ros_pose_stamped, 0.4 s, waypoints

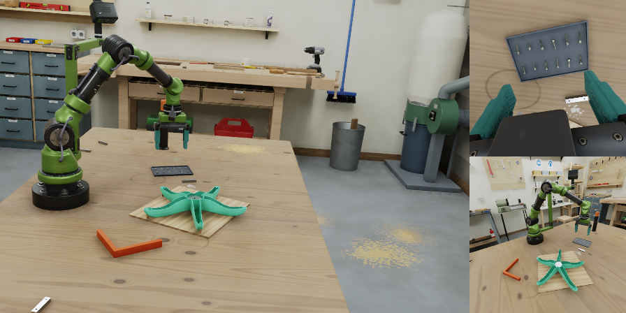R 299 321 109, 0 0 -100, 95 31 0, 94. Camera 527 -1404 626, 1 95 -30, 100 2 7
pose: {position: {x: 0.2985, y: 0.3214, z: 0.1086}, orientation: {x: -0.587, y: -0.809, z: 0.000, w: 0.002}}
gripper: {position: 0.0939}

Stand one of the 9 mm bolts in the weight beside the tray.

pose: {position: {x: 0.2886, y: 0.3279, z: 0.0944}, orientation: {x: -0.567, y: -0.816, z: -0.065, w: 0.093}}
gripper: {position: 0.0539}
